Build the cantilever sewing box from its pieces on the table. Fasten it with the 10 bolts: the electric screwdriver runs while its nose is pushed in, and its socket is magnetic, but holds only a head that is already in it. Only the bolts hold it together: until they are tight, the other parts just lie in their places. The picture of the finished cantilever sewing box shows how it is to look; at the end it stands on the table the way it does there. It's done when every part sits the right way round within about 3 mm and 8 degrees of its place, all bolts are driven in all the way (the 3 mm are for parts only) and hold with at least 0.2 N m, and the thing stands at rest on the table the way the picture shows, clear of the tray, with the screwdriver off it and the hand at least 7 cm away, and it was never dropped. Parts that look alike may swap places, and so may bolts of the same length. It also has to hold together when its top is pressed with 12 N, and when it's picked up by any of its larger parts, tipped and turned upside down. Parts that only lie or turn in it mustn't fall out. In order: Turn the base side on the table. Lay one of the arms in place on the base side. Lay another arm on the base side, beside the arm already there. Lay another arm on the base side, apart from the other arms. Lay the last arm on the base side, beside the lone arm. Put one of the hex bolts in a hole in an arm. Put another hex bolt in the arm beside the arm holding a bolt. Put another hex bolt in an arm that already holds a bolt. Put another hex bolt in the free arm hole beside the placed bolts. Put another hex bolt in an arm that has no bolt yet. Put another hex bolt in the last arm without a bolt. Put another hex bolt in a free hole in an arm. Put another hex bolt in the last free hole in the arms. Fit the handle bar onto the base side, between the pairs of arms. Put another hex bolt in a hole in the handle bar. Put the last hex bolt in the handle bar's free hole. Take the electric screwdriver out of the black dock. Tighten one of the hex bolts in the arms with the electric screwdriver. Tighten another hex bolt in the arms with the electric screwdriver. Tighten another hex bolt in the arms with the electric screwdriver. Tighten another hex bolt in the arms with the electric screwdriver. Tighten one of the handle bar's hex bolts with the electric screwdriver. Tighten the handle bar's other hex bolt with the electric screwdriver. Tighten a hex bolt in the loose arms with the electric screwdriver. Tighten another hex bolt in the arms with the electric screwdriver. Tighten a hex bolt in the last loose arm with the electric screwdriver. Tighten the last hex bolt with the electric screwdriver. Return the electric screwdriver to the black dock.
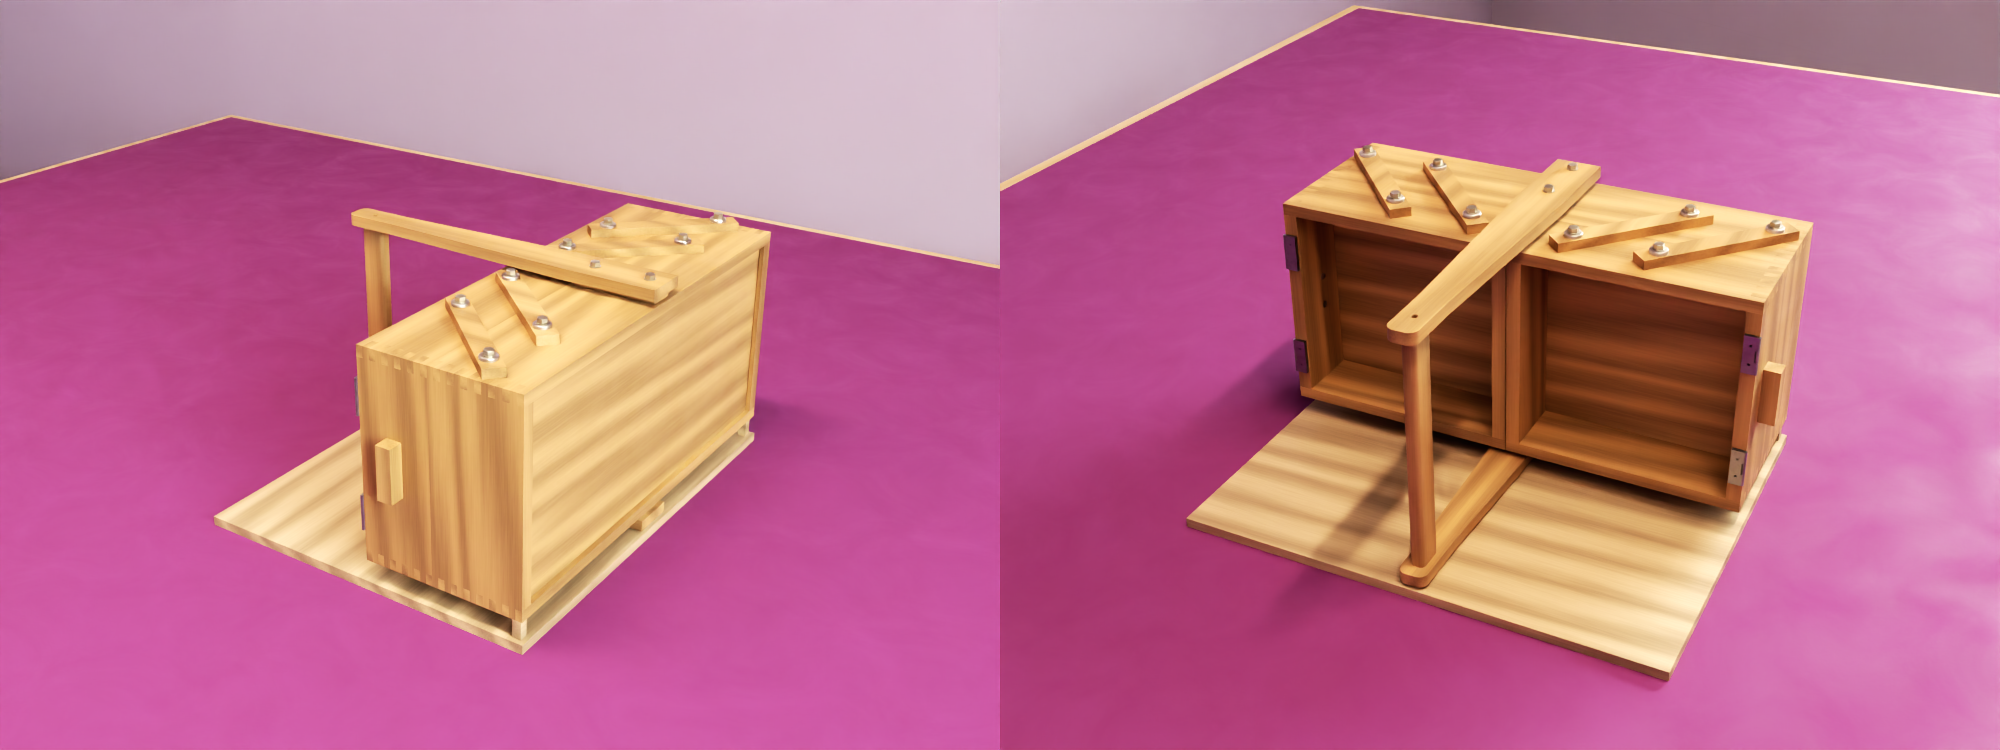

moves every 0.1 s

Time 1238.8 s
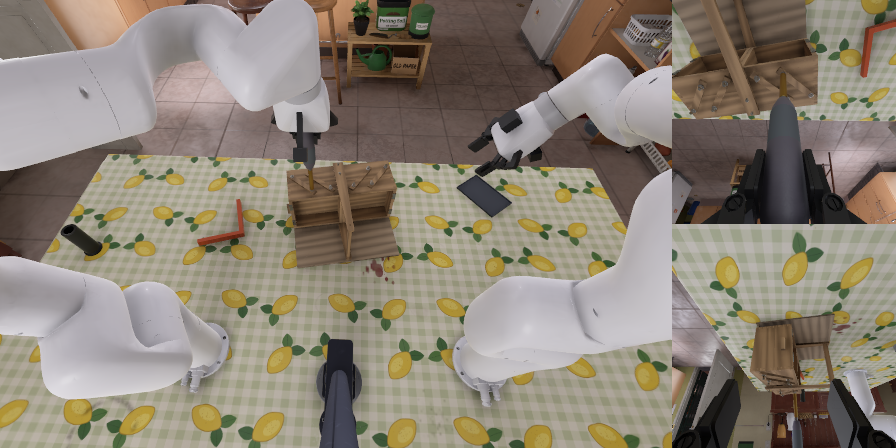C557 R586637388443582502496500400075e587557290 L483612383499594533400499502031e407557288

hold
hold
hold
L499508499
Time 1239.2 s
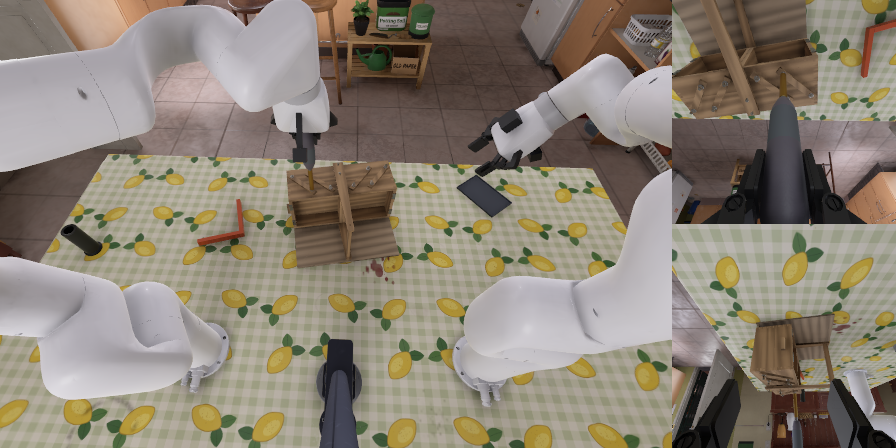C557 R586637388443582502496500400075e587557290 L483612382500594533400499502031e407557288

hold
hold
hold
hold
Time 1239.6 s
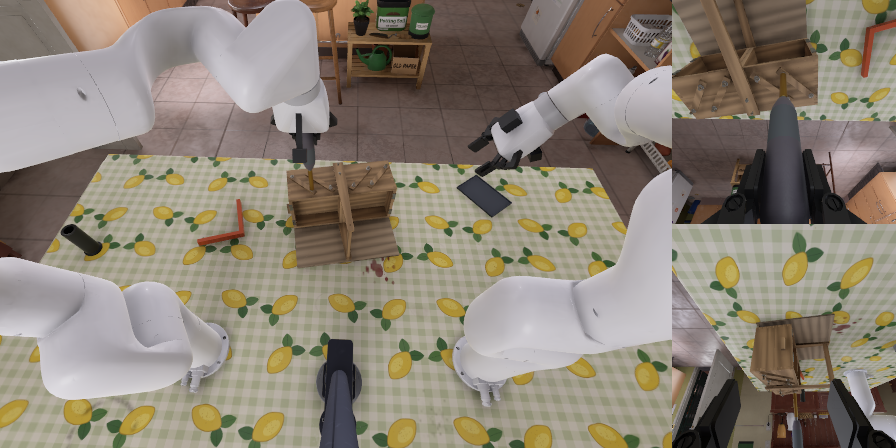C557 R586637388443582502496500400075e587557290 L483613382500594534400499502031e407557287

hold
L500508499
hold
hold
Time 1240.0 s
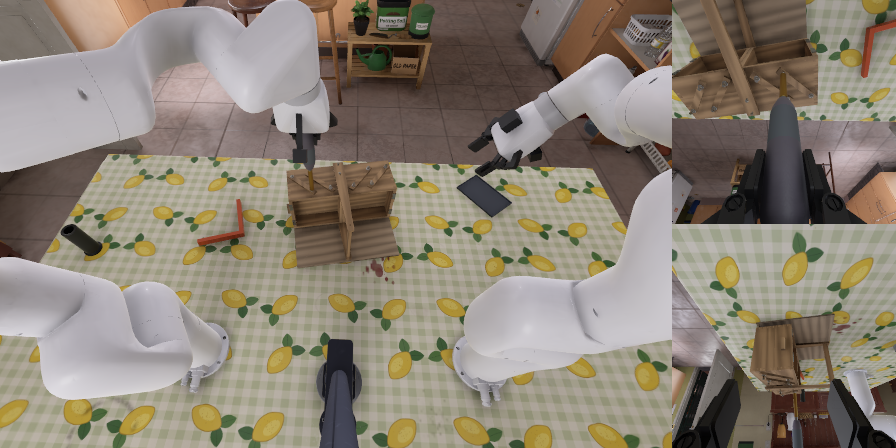C557 R586637388443582502496500400075e587557290 L483613382500594534400499502031e407557287

hold
hold
hold
hold
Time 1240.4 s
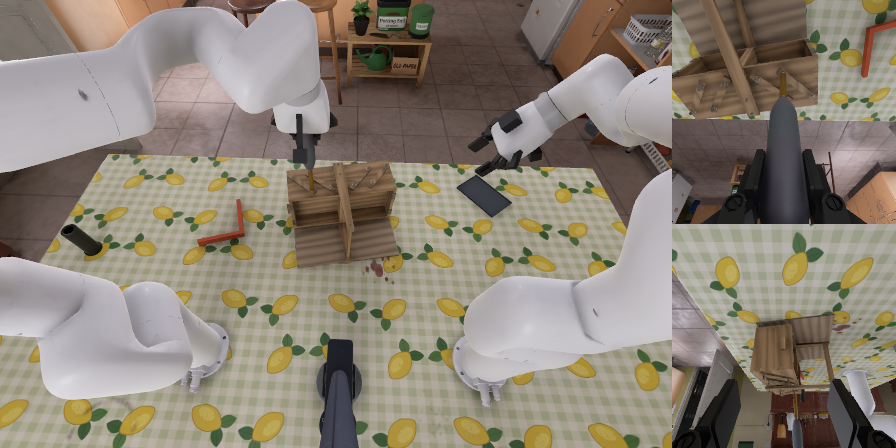C557 R586637388443582502496500400075e587557290 L483613382500594534400499502031e407557287

L500508499
hold
L499508499
hold
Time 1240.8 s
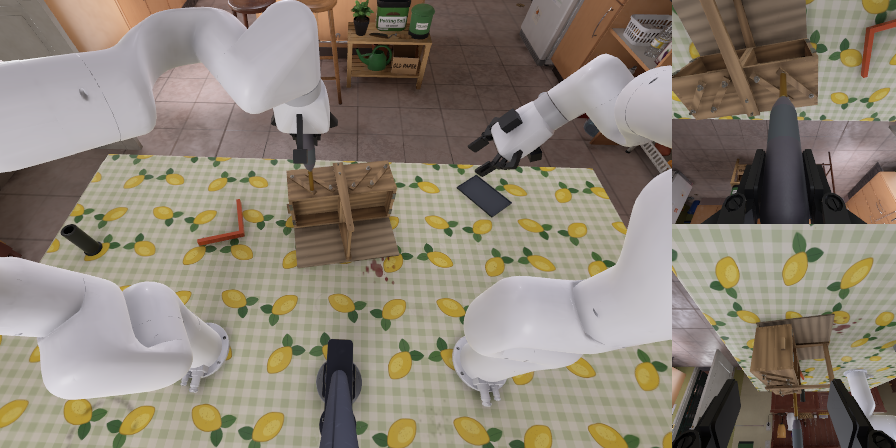C557 R586637388443582502496500400075e587557290 L483613382500594534400499502031e407557287

hold
hold
hold
hold
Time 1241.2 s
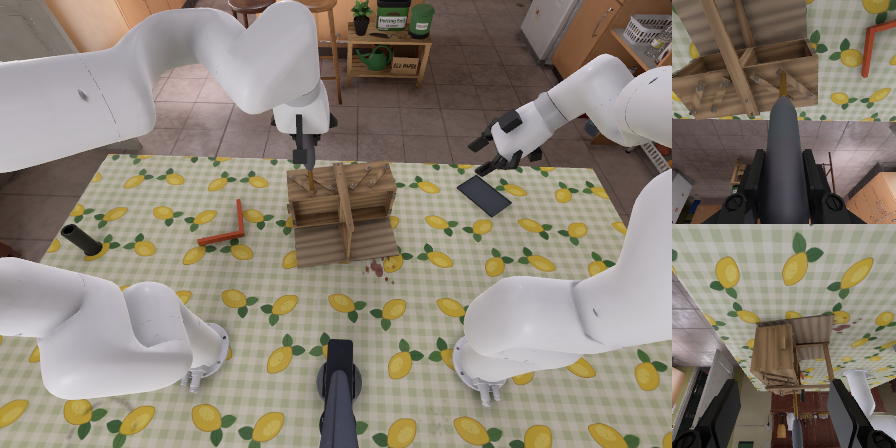C557 R586637388443582502496500400075e587557290 L483613382500594534400499502031e407557287

L500507499
hold
hold
hold
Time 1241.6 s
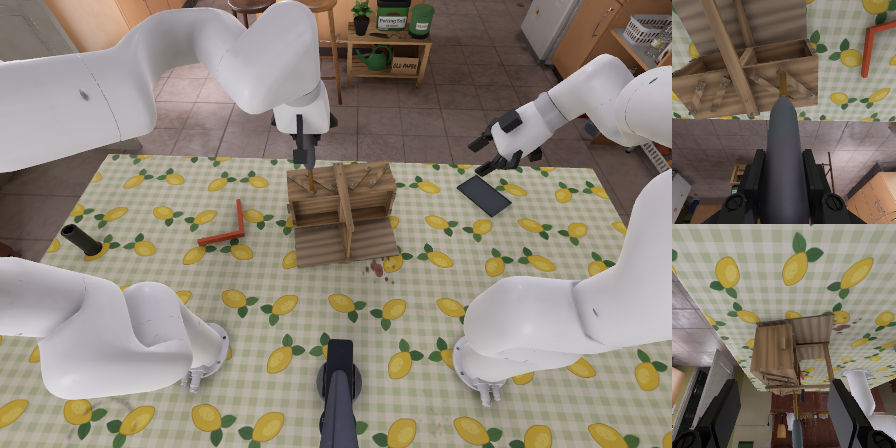C557 R586637388443582502496500400075e587557290 L483613382500594534400499501031e407557287

hold
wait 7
L500502500
L500496501
L500489501
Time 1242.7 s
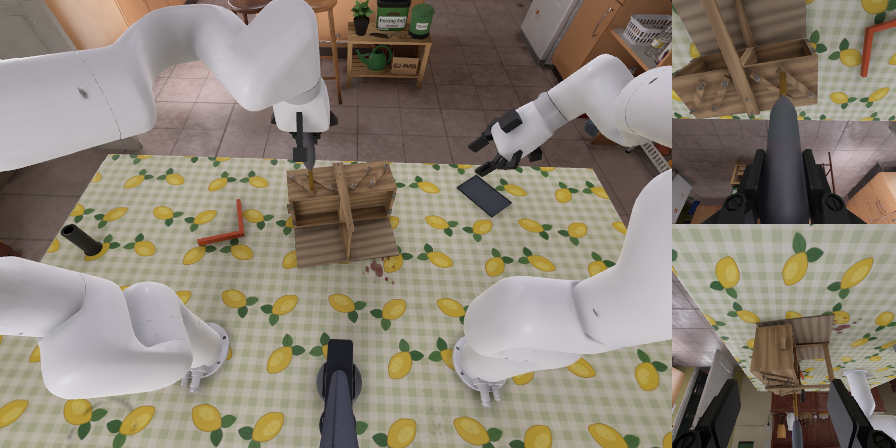C557 R586637388443582502496500400075e587557290 L483612383499594533400499502031e407557288

L500483500
L503479500
L506484500
L511491501
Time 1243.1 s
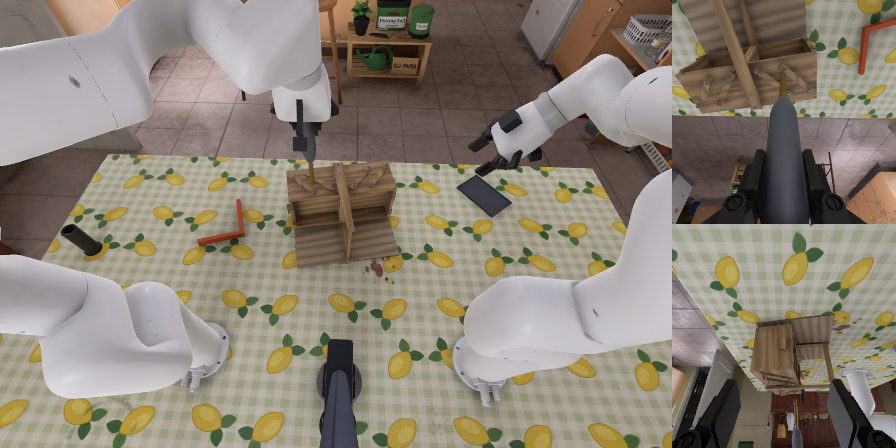C557 R586637388443582502496500400075e587557290 L484606383499595532400499502031e408557288

L514491503
L518495502
L520497503
L519498502
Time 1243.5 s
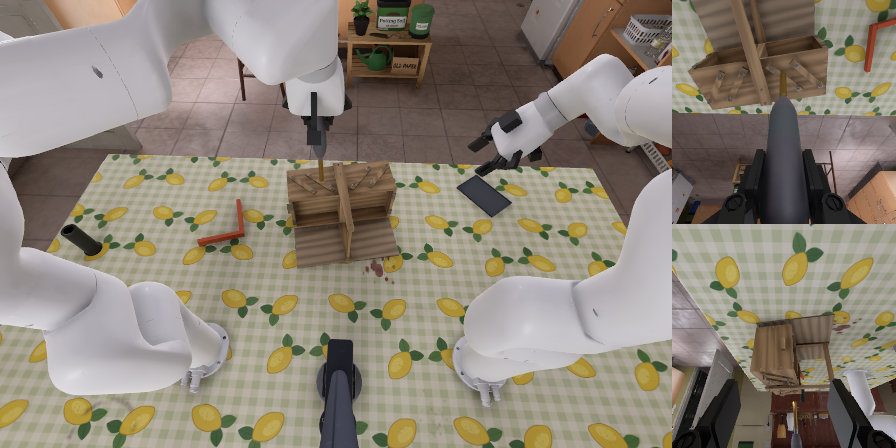C557 R586637388443582502496500400075e587557290 L491604384499595533400499501031e414556291

L514499502
L509498502
L505500501
L502500500
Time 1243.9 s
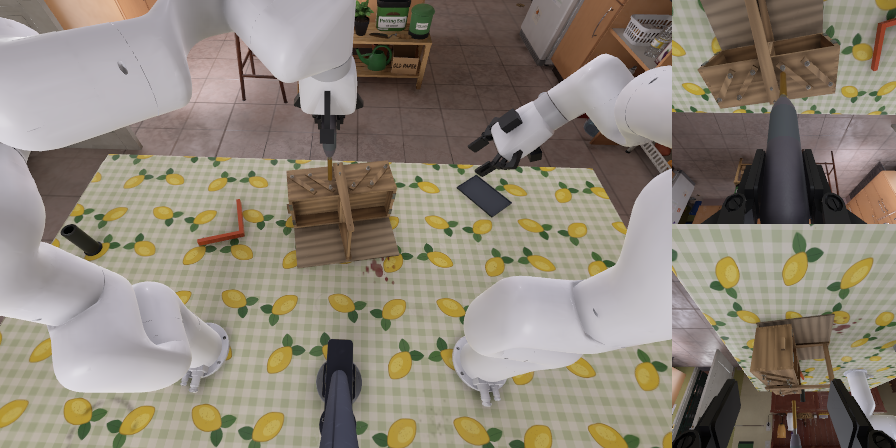C557 R586637388443582502496500400075e587557290 L496604384499595533400499502031e417556293

hold
hold
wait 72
L500500500
L500504500
